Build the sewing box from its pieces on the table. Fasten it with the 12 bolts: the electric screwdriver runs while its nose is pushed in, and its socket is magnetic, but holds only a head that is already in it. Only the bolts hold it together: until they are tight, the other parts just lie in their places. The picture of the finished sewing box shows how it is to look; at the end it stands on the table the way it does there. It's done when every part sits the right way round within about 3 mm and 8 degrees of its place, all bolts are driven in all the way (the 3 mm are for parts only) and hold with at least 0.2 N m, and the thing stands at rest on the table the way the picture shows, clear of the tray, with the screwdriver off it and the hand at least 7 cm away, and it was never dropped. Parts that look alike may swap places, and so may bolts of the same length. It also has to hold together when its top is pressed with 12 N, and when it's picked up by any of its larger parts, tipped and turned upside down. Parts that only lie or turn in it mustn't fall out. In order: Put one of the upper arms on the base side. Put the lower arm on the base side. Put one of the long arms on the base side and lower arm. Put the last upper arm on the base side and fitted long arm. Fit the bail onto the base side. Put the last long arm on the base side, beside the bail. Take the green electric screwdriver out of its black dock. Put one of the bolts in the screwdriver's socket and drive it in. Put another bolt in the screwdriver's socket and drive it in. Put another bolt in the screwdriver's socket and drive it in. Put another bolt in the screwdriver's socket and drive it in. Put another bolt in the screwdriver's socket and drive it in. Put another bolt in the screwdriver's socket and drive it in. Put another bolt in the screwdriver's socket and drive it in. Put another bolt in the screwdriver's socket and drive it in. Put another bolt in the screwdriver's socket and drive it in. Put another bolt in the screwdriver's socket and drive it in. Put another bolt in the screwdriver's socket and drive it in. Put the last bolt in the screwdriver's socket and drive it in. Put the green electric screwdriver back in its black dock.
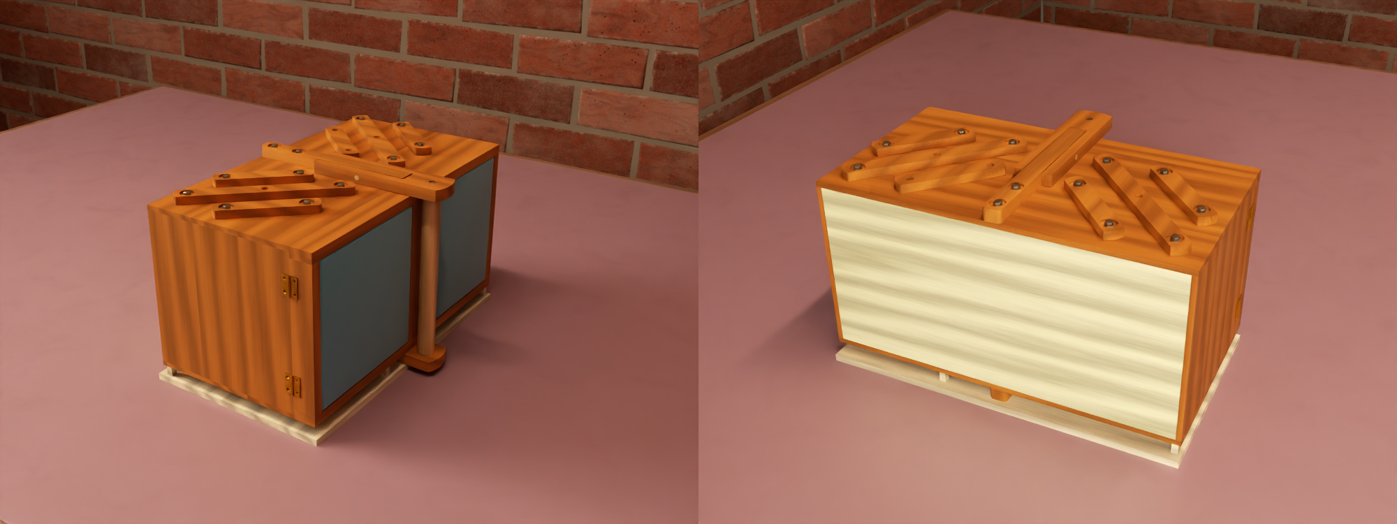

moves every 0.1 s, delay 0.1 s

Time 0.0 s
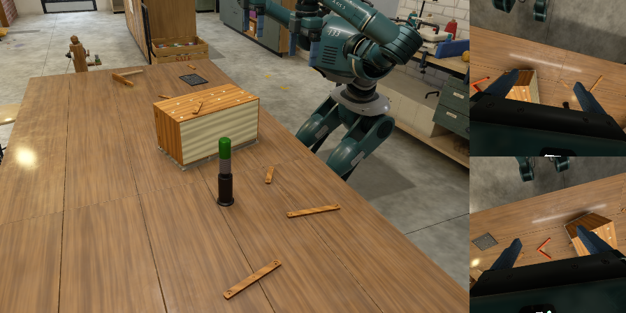C532 R518573579499600502535502406110e515550647 L551577517501600502536502407110e609557481

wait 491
L499500500
L496501499500499502500
L492502499500499504500
L488502498501498506500
L483502497501498508500
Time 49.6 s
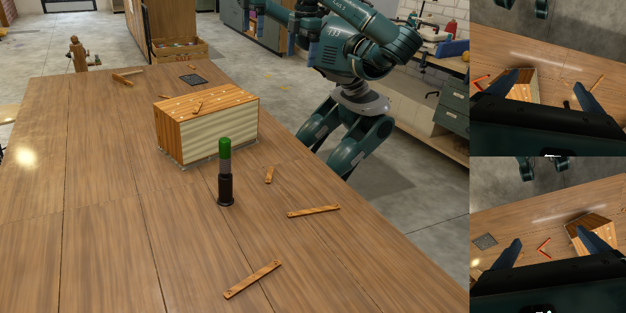C532 R518573579499600502535502406110e515550647 L549577517497600502537503407110e609557481

L479502495500497510500e502501499
L475502494500496512500
L471501492500496514500
L467500490500497516500e502502499
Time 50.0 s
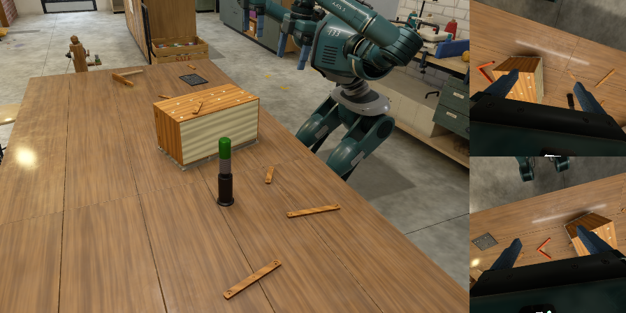C532 R518573579499600502535502406110e515550647 L541578515483599502540509409110e610558480

L464497488499497518500
L462494485498497520500
L459491483497498522500e503503498
L458487481495498523500
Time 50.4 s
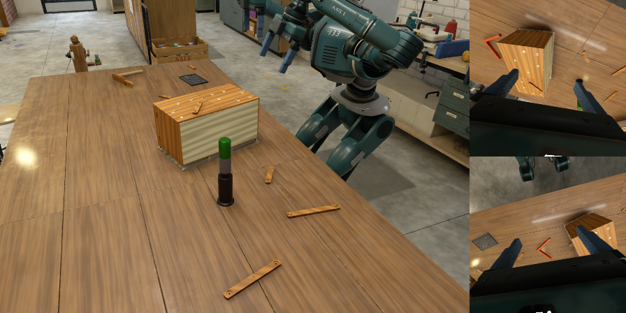C532 R518573579499600502535502406110e515550647 L525577509458591499541518410110e610560480

L459483479493499524500
L461480477492500525500e505505498
L462475477491502527500
L465470479489503527500e505506497
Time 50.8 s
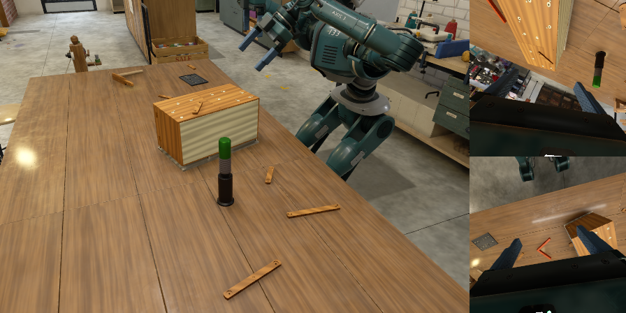C532 R518573579499600502535502406110e515550647 L508570500430571491535523409110e611561479

L469468481487505527500
L474466484484506527500e506506497
L480466489482508526500
L485466496481510525500e506505498
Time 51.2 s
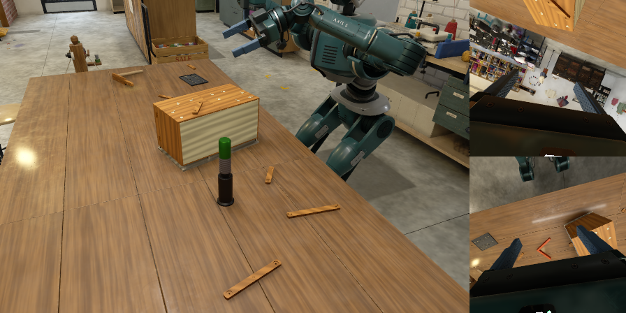C532 R518573579499600502535502406110e515550647 L495557492407535487520515403110e613564478

L490469502480511524500
L495473508477513522500e505506498
L500480515476515520500
L504487521475517518500
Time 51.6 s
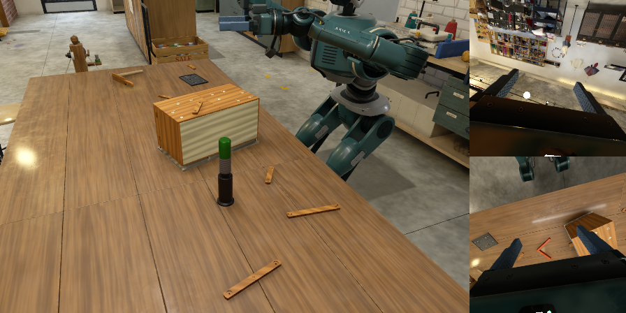C532 R518573579499600502535502406110e515550647 L490544493400499498502488401110e615566477

L506494526474518516500
L507500528473518513500e500500500
L506506529472519510500
L504514528471519506500e490495502
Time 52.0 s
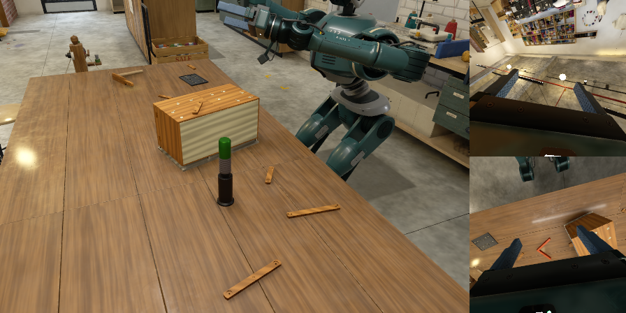C532 R518573579499600502535502406110e516550647 L493542504408481533483444419110e615567477

L502519524470519503500
L500527518469518498500e484488506
L501533510469516494500
L503538501469513490500e484486508
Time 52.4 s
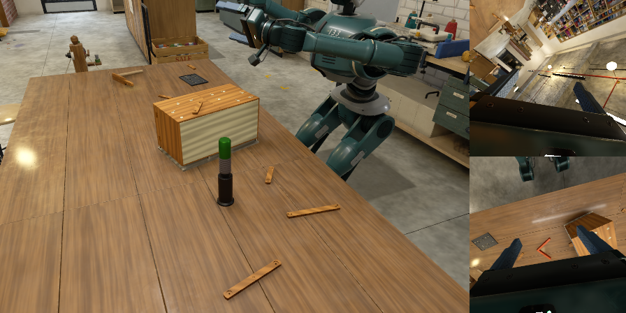C532 R518573579499600502535502406110e515550647 L494551512420498559468417453110e611564478

L506541492469511486500
L509542483471509483500
L513538475472507481500e486486510
L517534468474504479500
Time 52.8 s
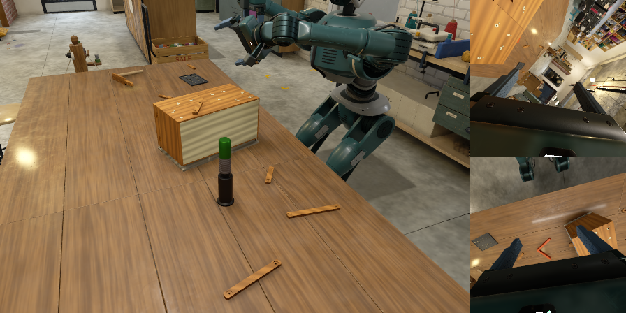C532 R518573579499600502535502406110e515550647 L496568508435541564447415500110e604557482

L520529463475501479500
L523522461477499479500e490488509
L525515461479497479500
L526509461481495480500
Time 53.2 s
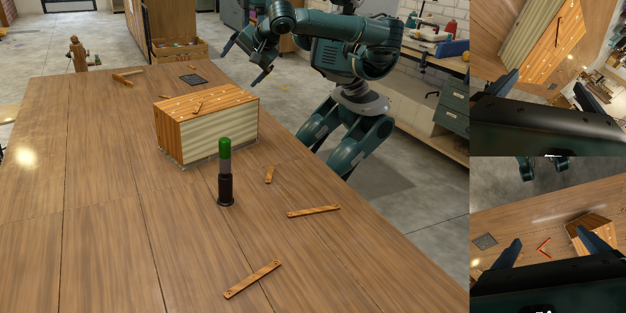C532 R518573579499600502535502406110e515550647 L505580492456579542424442529110e599552486

L527502464483494481500e493491508
L527498468485494483500
L525496472488493485500
L523493477489493487500
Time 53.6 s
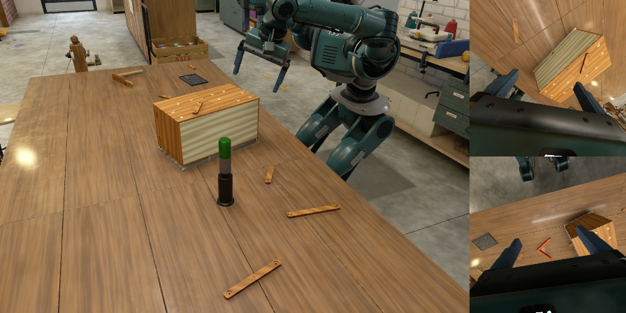C532 R518573579499600502535502406110e515550647 L517581476479596517409475533110e596548490

L521492481491494488500
L517492485493495490500e495498505
L513494489494495493500
L510496492496496495500
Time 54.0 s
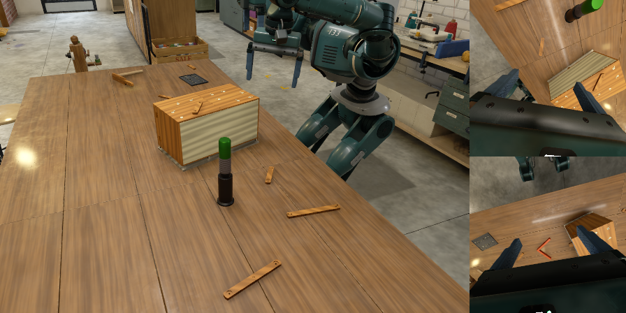C532 R518573579499600502535502406110e515550647 L526577468496600502403495526110e594545492

L506496496498498497500
L502498499
hold
hold
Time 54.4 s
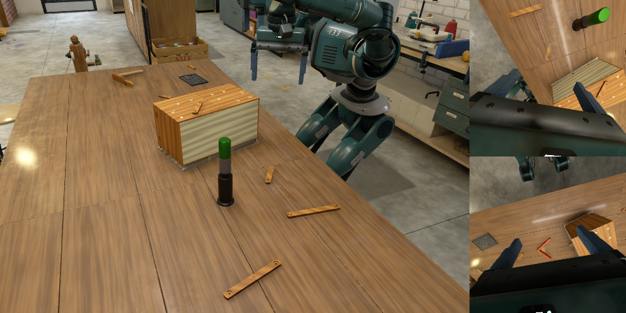C532 R518573579499600502535502406110e515550647 L529576466501600498402501522110e594544493

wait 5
L500501500500500500460
L500505500500500500460
L500512500500500500460
L499523500500500500460
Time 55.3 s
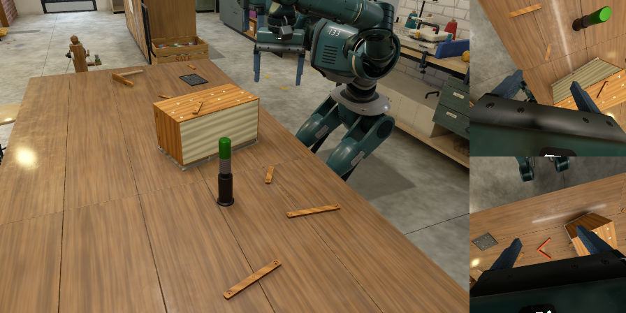C532 R518573579499600502535502406110e515550647 L529577466501600498402501522091e595544492

L499533499500500500460
L500543499500500500460
L501549500500500500463
L501551500e508523486
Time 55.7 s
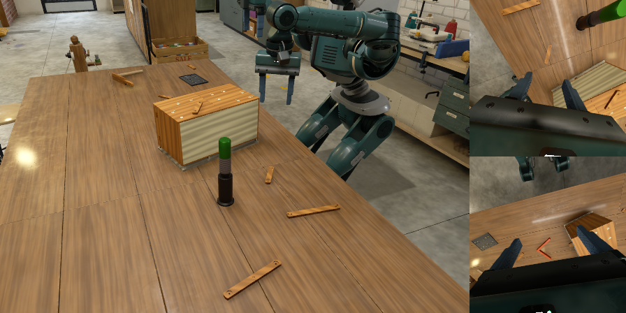C532 R518573579499600502535502406110e515550647 L529593466501600498403501522055e598549488

L500550499
L500550499
L500550500
L500552500e500525492
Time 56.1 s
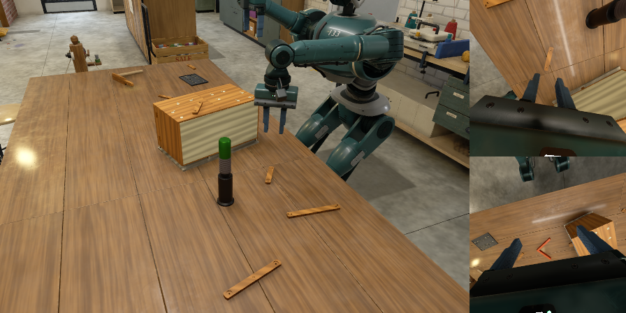C532 R518573579499600502535502406110e516550647 L529615465501600498402501522032e601559483

L499551499
L500545499499500500500
L500537500
L500526500500500500500
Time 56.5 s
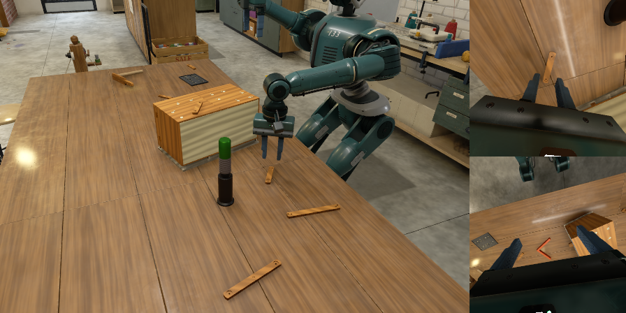C532 R518573579499600502535502407110e516550647 L529636465501600497403502522032e600568480

L500516499
L500507500
hold
hold
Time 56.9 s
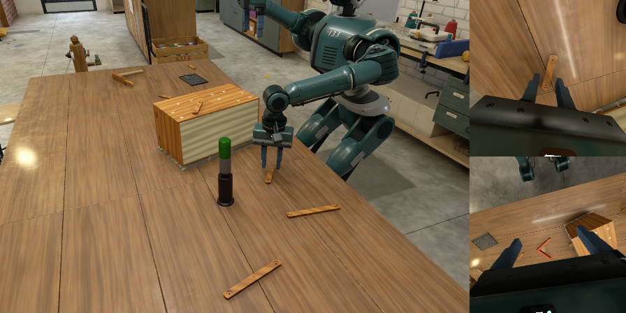C532 R518573579499600502535502406110e516550647 L529643465501600497403502522032e599571480

hold
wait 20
L499503500
L499507500500500500495
L498512499
